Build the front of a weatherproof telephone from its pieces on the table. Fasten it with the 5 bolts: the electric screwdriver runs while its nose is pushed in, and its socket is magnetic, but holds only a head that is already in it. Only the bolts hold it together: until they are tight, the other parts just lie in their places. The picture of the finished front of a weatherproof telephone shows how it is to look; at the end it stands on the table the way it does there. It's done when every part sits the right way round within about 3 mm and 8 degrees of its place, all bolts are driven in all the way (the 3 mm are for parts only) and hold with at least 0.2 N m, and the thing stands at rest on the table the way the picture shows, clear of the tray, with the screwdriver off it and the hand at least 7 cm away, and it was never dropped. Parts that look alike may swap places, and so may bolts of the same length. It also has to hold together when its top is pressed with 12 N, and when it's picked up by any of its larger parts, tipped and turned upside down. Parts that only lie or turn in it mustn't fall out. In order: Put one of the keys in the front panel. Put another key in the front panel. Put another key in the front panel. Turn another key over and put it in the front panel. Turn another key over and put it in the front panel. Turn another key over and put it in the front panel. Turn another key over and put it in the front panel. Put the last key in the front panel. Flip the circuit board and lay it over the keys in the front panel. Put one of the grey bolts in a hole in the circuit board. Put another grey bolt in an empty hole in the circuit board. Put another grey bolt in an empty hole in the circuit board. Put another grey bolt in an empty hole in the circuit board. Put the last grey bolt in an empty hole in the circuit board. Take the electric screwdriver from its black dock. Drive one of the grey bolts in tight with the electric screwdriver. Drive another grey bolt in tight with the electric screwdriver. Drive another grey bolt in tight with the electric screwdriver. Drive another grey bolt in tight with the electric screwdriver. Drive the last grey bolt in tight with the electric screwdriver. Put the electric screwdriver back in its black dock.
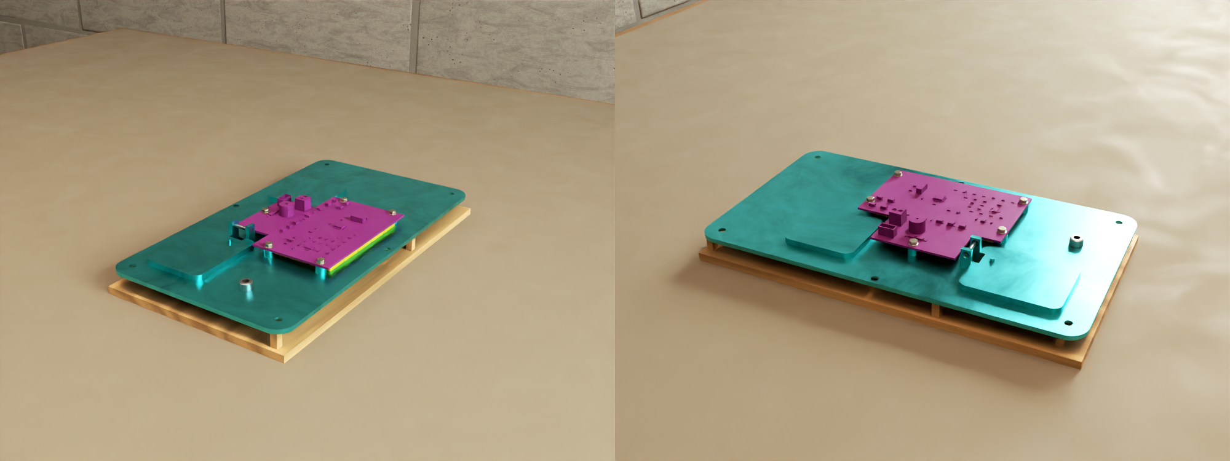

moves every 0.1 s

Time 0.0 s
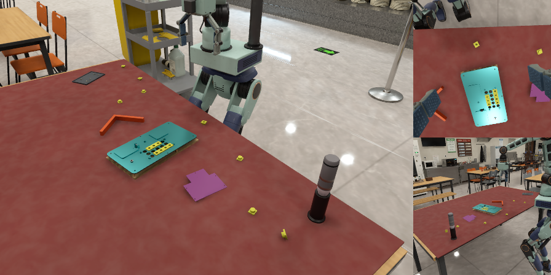C534 R494587513499600501577501436138e509493596

hold
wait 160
R500503500500500500460
R501513502500499500460
R502526504500497500460
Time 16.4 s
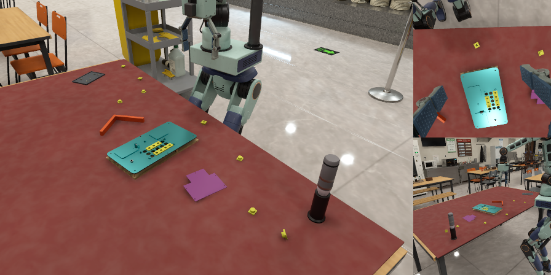C534 R494591513499600501578501437113e509493595

R502537506500496500460
R501545507500495500460
R502547506500495500460
R503547506499495500460
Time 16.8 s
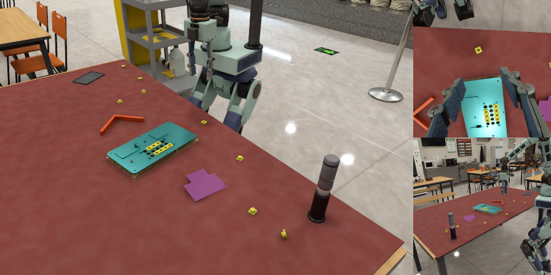C534 R495611516499600501582501443054e508494590

R504547507499495500467
R504547508500494500500
R503548508500494500500
R501548508499495500500
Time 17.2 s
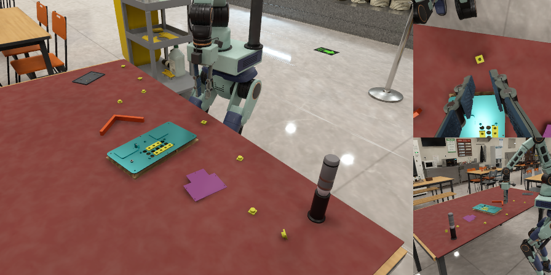C534 R497632520499600501587501450029e507498579

R501547509499496500500
R501545509500496500500
R501535505
R502522502499499500500
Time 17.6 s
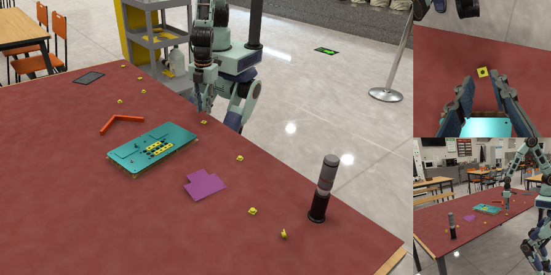C534 R497650523499600501589501454029e506504566

R501509501
R500502501
hold
hold
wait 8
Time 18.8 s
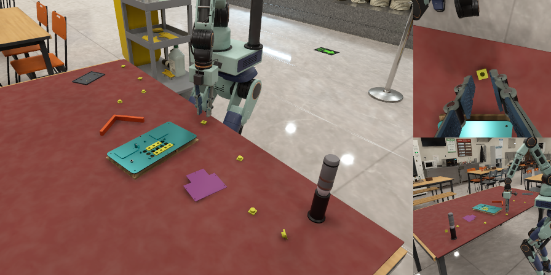C534 R497651523499600500589501454029e505505565

R500502500
R500508500
R499514500
R499516499
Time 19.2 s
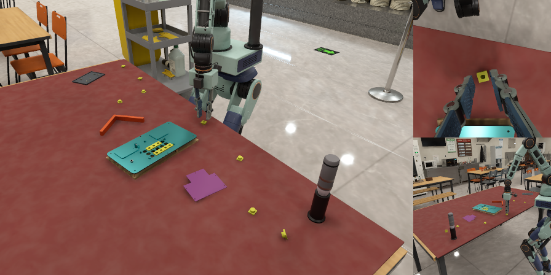C534 R497656523499600500589501454029e505507562

R499515498
R500511499
R500507499
R500504499
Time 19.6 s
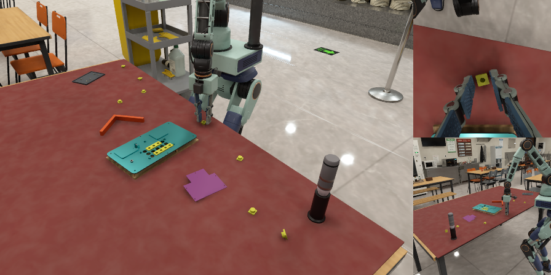C534 R497660522499600500589501454029e504510558

R500502499
R500501500
R500501501500500500484
hold
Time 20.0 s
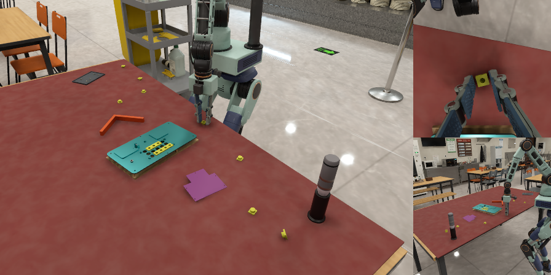C534 R497661522499600500589501454021e503511557

R500500500
hold
hold
R500500500500500500493
R500500500500500500504
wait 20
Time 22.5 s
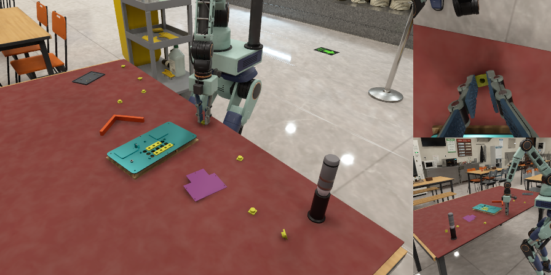C534 R497660522499600500589501454018e503511557

R500498500
R499488499
R497477496
R488473488500502500500
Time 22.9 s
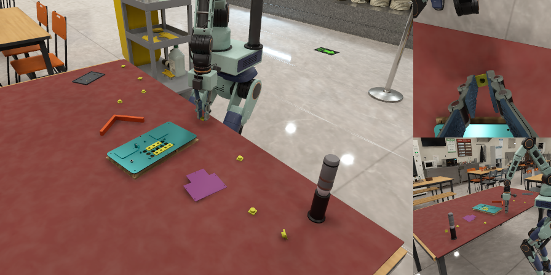C534 R496654521499600500589501454018e504508561

R478476479501504500500
R471486470501504500500
R468494464500505500500
R467497463500505500500
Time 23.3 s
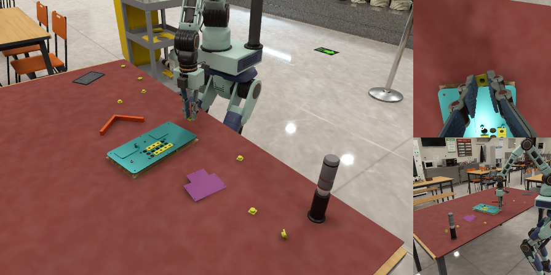C534 R483648507500600501585501448018e500509560

R466497464499505500500
R464497464499505501500
R464499465499505501500
R463499464499505501500
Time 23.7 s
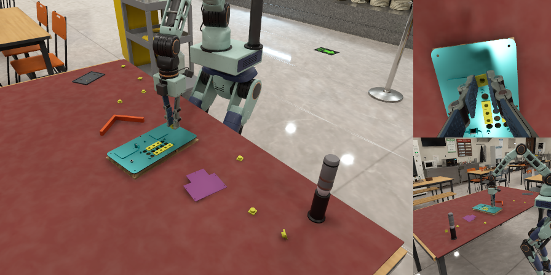C534 R467647491499600501581501441018e493517552

R463499464499506500500e487525480
R465498463499506500500
R468499463499505501500
R470503465499504501500
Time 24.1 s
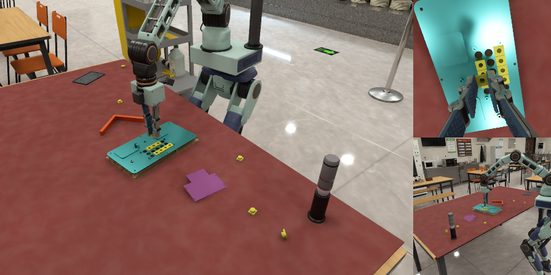C534 R452646475500600502576501435018e487530542

R474508471499504501500
R483513482
R494516493
R499510499
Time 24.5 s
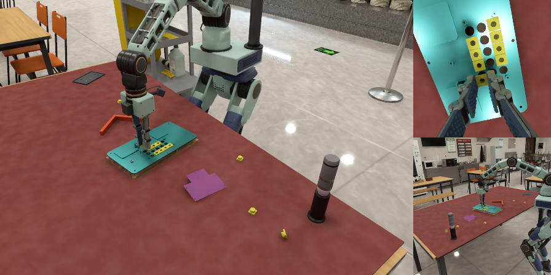C534 R446652468499600501574502433018e482541537

hold
hold
hold
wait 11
R500501500
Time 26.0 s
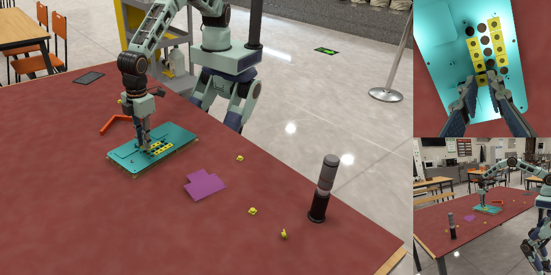C534 R446652469499600501574501433018e482541537

R500503500
R500505500
R500505500
R500504500
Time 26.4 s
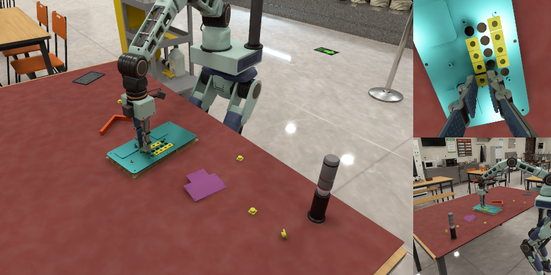C534 R446654469499600501574501433018e482542537

R499504500
R499504500
R500504500
R500500500
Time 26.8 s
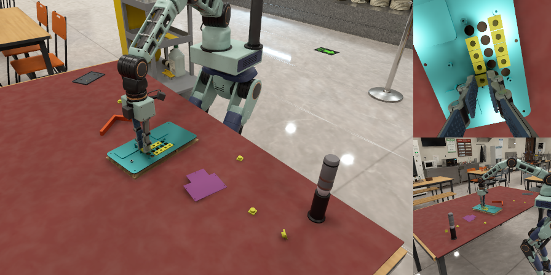C534 R446655469499600501574501433018e482543536

hold
hold
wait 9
R501500501
R501501501
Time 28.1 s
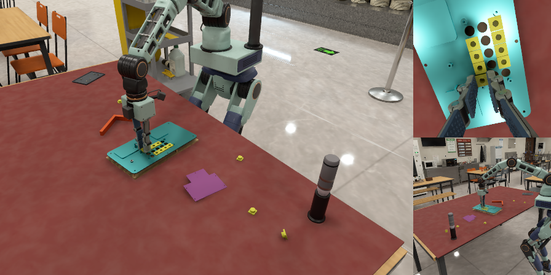C534 R446655469499600501574501433018e482543536

R501501500
R501502500
R500502500
hold
R500502499
R500502500
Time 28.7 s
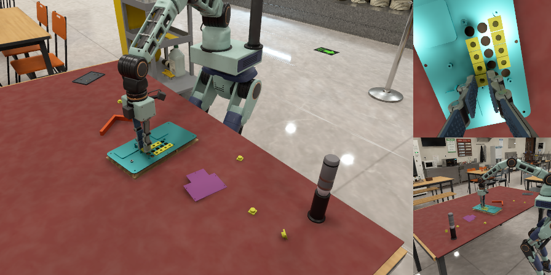C534 R446655469499600501574501433018e482543536

hold
hold
R499501500
hold
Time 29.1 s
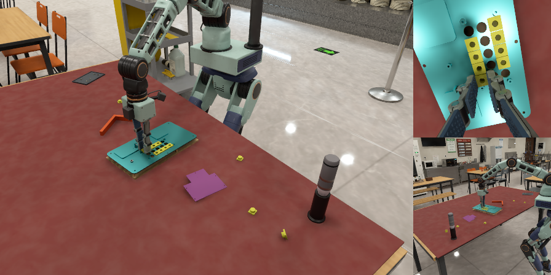C534 R446656469499600501574501433018e482543536

R500501501
R500502501
hold
hold
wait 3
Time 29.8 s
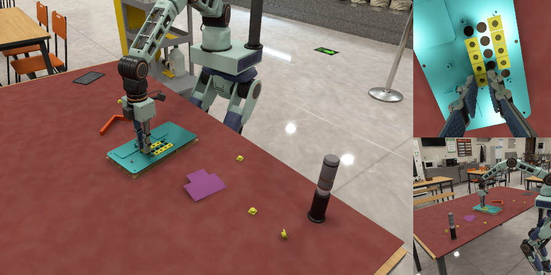C534 R446656469499600500574501433018e481543536

Re494501502
hold
hold
hold
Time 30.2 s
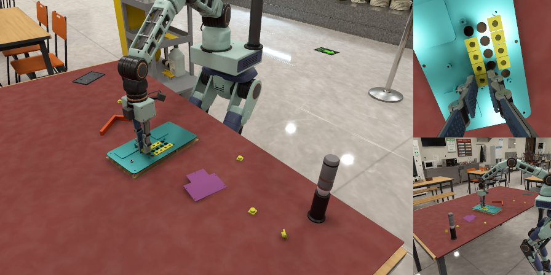C534 R446656469499600500574501433018e480543537

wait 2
R499501501
R499500501500500500515
R500500501500500500505
hold
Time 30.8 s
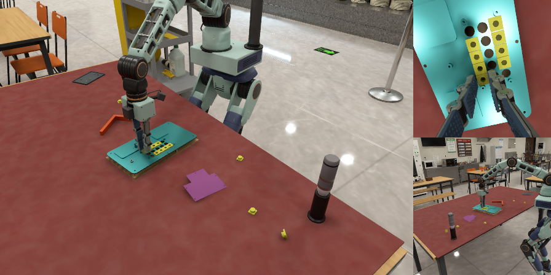C534 R446656469499600500574501433024e480543537

hold
R499498500
R499491501
R499485501
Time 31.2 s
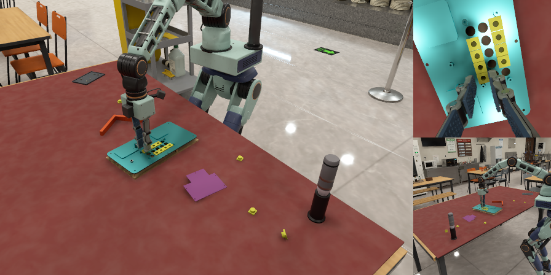C534 R446653469499600500574501433024e480542538

R500484501
R500489500
hold
hold
hold
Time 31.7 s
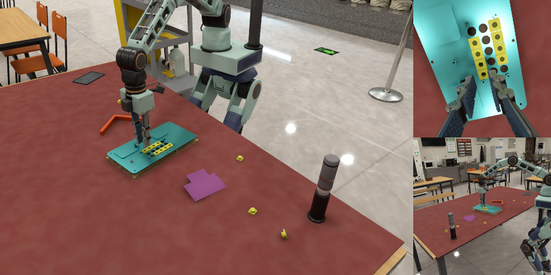C534 R446649469499600500574501433024e480539539

hold
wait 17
R500498502
R498493509500499500500
R495490518500496500500
